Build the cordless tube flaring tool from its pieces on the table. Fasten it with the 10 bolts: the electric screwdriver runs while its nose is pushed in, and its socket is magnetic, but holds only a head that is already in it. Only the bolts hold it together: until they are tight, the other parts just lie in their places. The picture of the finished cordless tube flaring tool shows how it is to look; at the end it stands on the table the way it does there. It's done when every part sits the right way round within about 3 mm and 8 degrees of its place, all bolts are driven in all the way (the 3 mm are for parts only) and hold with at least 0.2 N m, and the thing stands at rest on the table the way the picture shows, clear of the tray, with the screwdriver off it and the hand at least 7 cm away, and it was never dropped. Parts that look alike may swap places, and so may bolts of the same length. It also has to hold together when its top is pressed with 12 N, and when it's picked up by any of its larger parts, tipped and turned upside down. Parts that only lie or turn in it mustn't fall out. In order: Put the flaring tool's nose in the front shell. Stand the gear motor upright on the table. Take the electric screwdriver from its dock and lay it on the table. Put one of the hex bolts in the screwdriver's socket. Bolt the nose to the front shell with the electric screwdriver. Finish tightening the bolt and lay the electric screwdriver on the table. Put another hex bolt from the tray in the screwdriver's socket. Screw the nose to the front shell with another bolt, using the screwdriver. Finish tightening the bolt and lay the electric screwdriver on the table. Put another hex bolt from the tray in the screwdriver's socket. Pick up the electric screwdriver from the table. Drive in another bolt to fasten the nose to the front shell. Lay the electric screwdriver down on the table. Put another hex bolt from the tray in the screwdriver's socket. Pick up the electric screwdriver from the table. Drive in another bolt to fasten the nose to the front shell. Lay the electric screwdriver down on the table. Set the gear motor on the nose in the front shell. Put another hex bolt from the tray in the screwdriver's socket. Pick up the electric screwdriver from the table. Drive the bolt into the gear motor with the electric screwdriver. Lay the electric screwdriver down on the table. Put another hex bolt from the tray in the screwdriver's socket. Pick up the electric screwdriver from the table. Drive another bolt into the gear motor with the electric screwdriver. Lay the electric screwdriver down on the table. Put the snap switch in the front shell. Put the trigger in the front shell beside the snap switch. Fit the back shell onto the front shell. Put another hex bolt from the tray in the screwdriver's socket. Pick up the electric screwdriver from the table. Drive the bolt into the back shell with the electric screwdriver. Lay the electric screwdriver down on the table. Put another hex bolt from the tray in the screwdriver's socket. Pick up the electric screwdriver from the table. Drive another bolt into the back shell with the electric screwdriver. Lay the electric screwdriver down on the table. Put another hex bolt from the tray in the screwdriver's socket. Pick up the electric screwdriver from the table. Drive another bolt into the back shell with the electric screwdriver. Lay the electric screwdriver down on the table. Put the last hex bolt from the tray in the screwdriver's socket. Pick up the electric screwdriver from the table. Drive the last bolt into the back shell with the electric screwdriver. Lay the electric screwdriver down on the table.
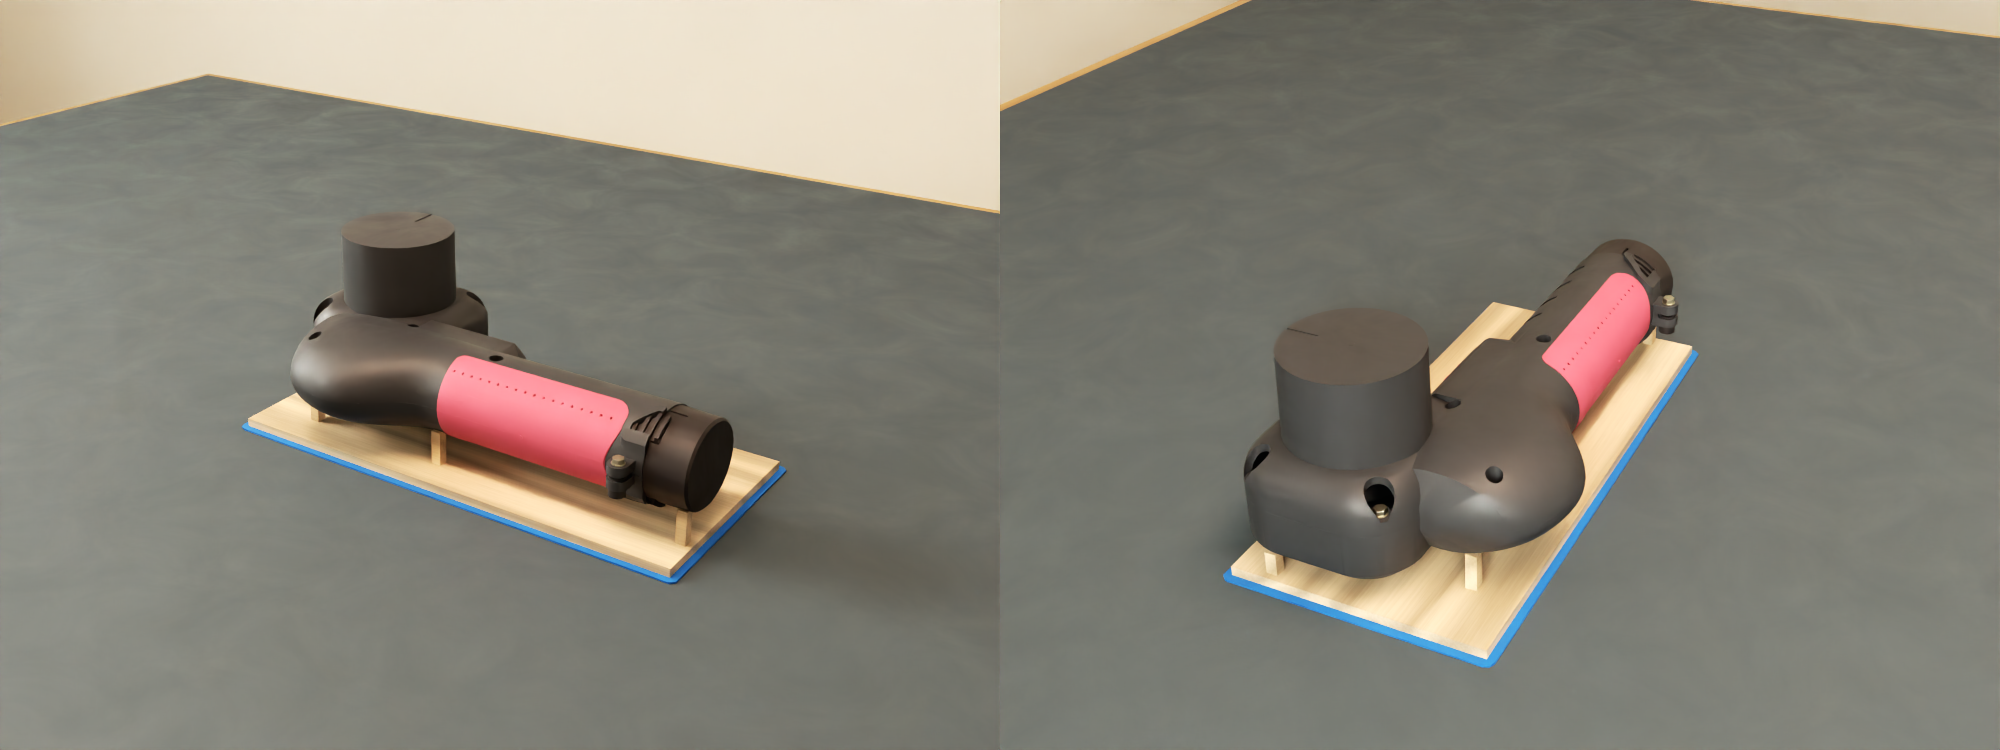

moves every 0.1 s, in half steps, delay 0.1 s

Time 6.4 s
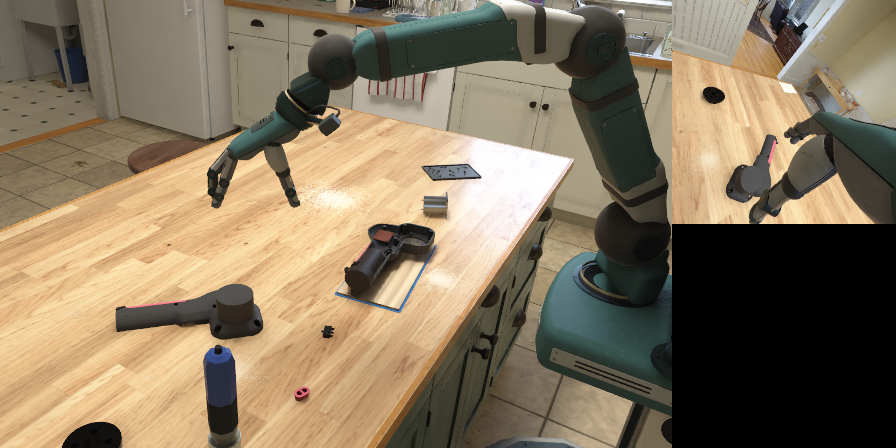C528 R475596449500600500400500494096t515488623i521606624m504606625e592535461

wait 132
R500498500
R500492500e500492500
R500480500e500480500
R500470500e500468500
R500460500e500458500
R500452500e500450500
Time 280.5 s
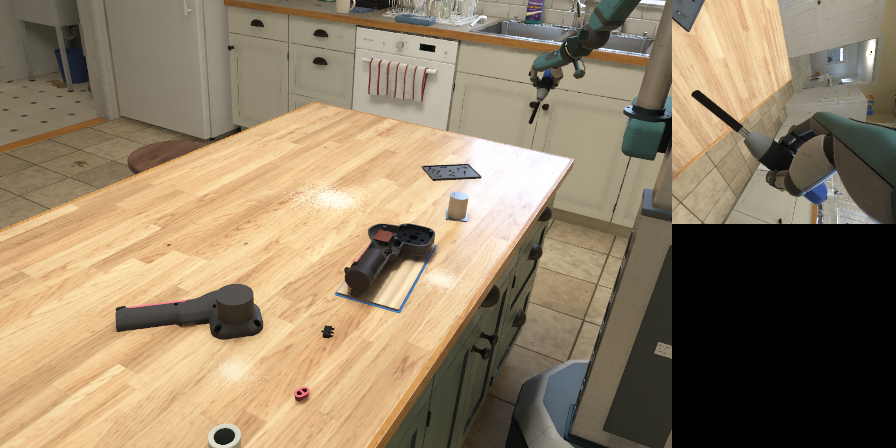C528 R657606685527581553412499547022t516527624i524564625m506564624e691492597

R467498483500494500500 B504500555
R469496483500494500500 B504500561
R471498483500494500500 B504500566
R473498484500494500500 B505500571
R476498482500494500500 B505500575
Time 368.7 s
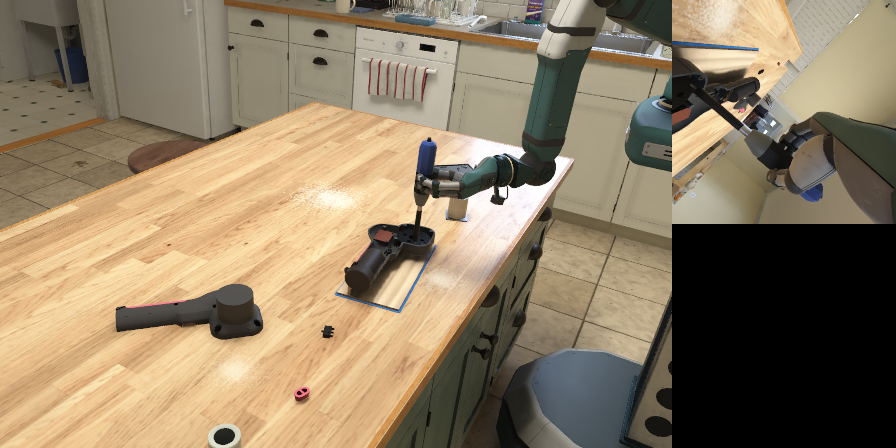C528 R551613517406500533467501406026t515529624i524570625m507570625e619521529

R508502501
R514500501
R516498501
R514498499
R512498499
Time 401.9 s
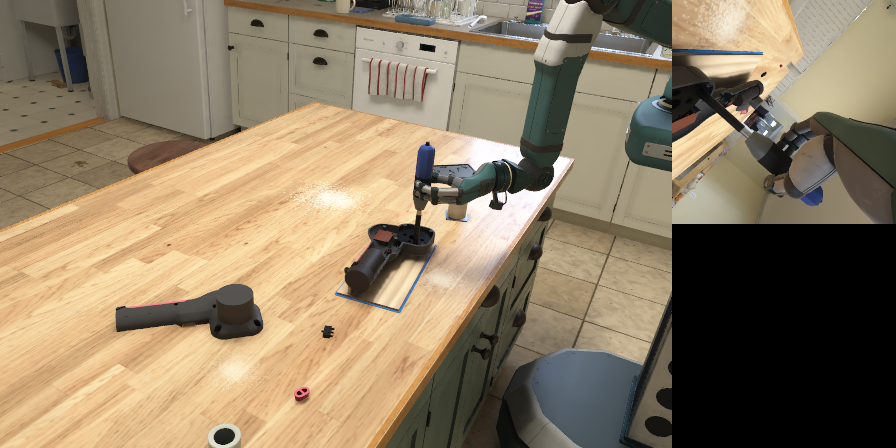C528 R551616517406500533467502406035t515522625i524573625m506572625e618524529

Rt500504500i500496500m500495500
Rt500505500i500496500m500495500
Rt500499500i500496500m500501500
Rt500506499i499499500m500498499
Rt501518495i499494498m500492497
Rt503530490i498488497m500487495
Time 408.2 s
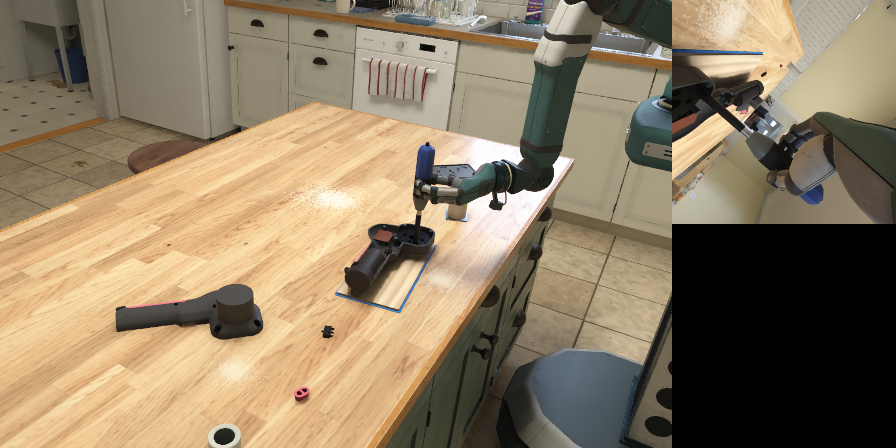C528 R551616517406500533467501406026t515527624i524568625m506568625e618524529

R500512500
R500512502
Rt504532488i499488497m500487496
R499508506t505533488
Ri499487496
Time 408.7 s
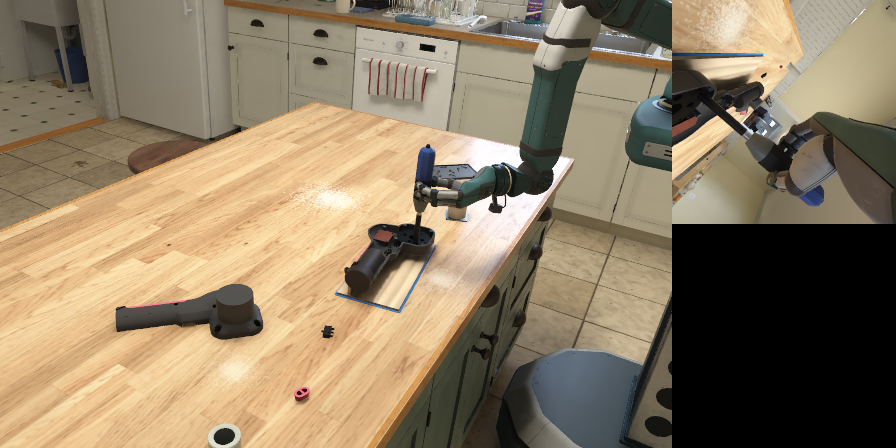C528 R551618516406499533467501406026t514526624i523567625m506567625e617525529

Rm499485494
hold
R502508502
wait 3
R502506500
R502500500
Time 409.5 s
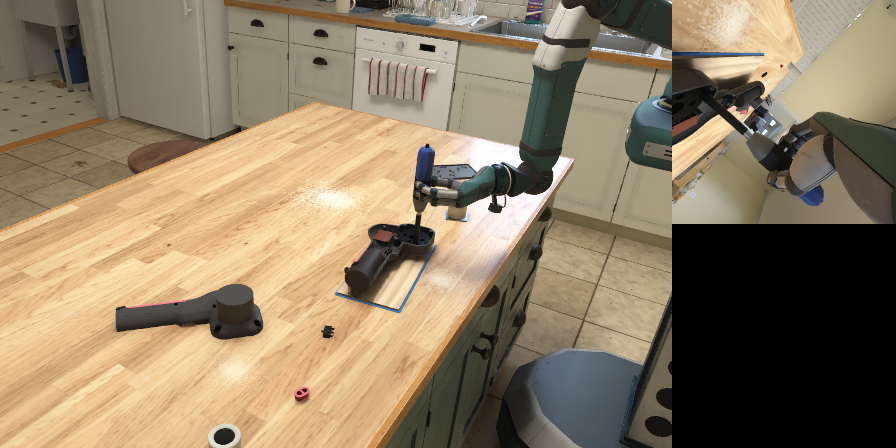C528 R551618517406499533467501406026t514526624i524567625m505567625e617525529

R502494500
R500494502
R500494502
hold
R500498500
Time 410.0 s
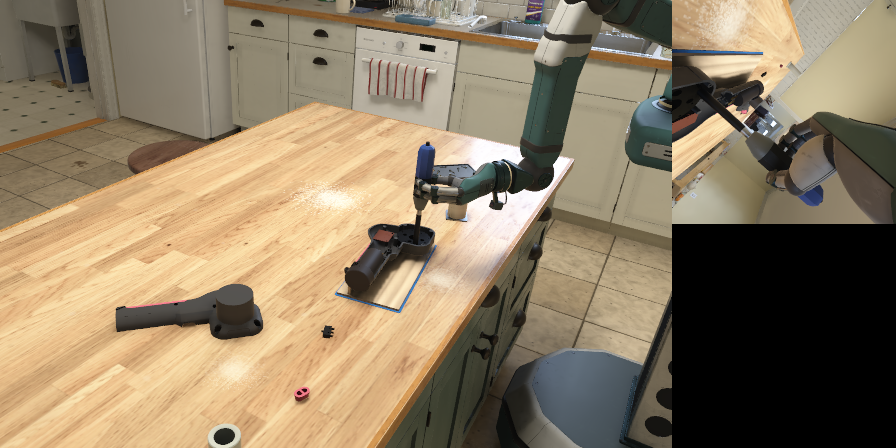C528 R551616517406500533467502406026t515526624i524567625m505567625e618523529

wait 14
Ri498486496
hold
hold
hold
Rt503531489
hold
hold
hold
hold
hold
hold
hold
hold
hold
hold
hold
hold
Rt502531488
hold
R500482502
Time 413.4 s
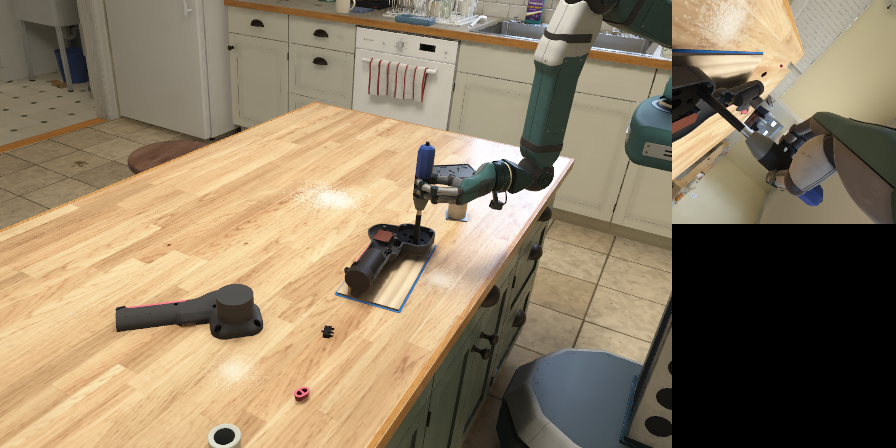C528 R551616517406500533467502406026t515526624i524568625m505567625e618523529

R500460504
R486440517496504496500
R469438535495510488500t502530489
R448456548490514475500
R433482550483516464500
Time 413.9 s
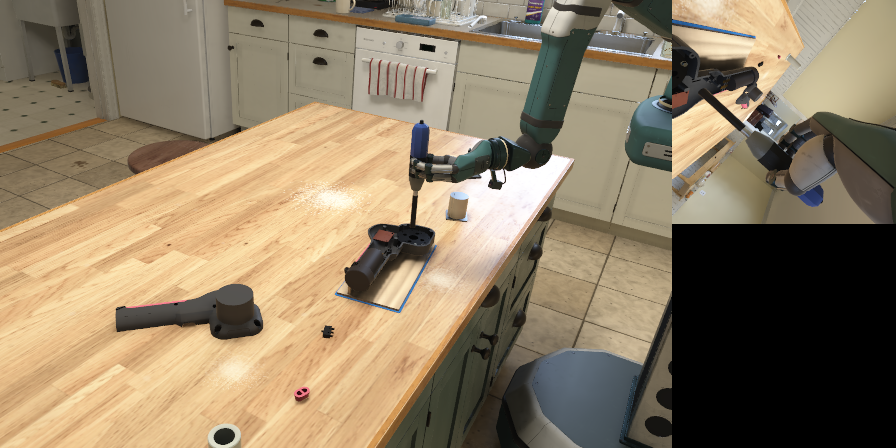C528 R545605523408510538462502408026t515527624i524568625m505567625e624510535

R431500554478518458500
R435510558476522456500m500486494
R440516567476524458500
R445520573475528460500
R455524580473530463500t501530489
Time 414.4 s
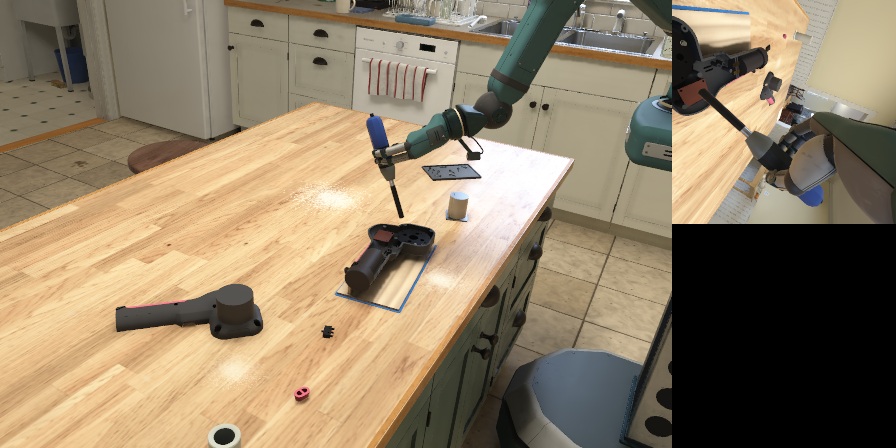C528 R530609538425546548446500416026t516527624i524568625m506567625e626504543

R462524585473532465500
R470526588473534469500
R476528588472534473500
R486532587472536475500
R494532588472538477500
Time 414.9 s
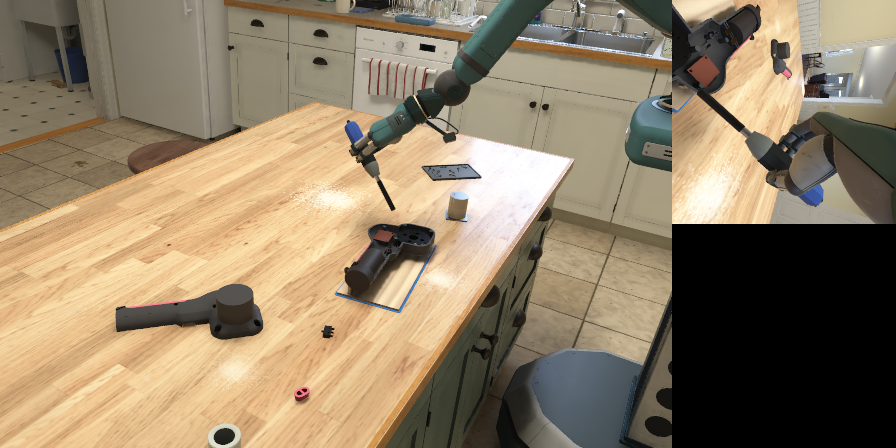C528 R522618560457575550424500435026t515527624i524568625m506568625e623508553

R502534589472540481500m500485494
R508536591471542485500
R514536590471544487500
R518536586473544490500
R527534581472544494500
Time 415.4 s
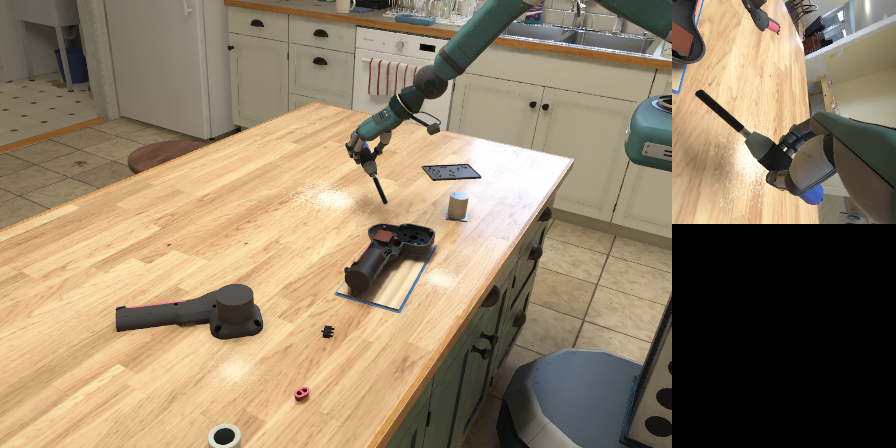C528 R526630584490593536404500472026t515527624i524568625m506568625e619516566

R535534577472546496500
R540532572472546498500
R542534566474546500500
R545538556474546502500
R548542546474546504500
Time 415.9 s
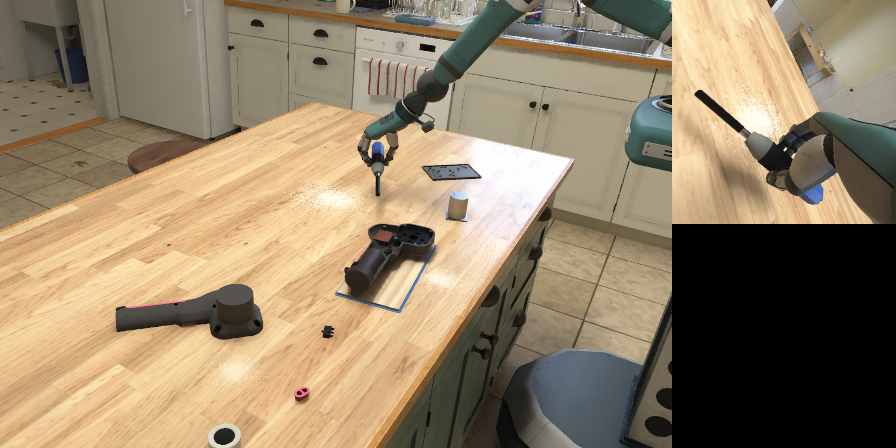C528 R535639599501599516400500509026t515527624i524568625m506568625e619520574

R539556540478540504500
R527570537486530505500t503530489
R514564527492516503500
R505540514498506502500
R503518506500502500500
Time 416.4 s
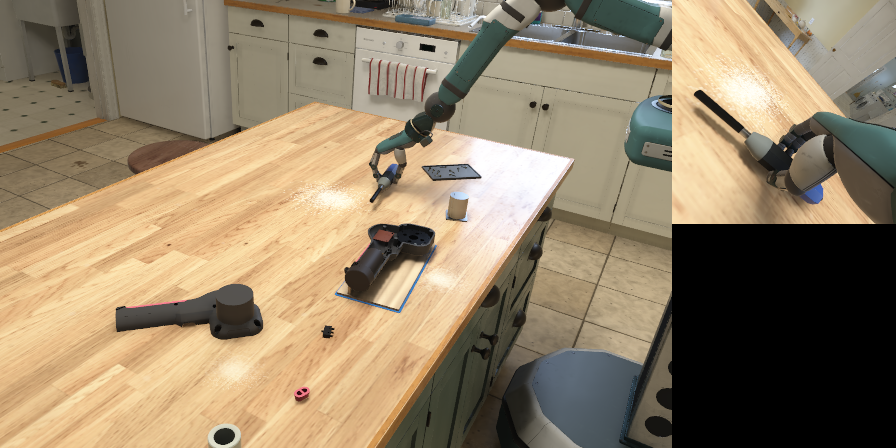C528 R542654607500600501406500535026t514527624i524568625m506568625e618528581

R502510504
hold
hold
hold
hold
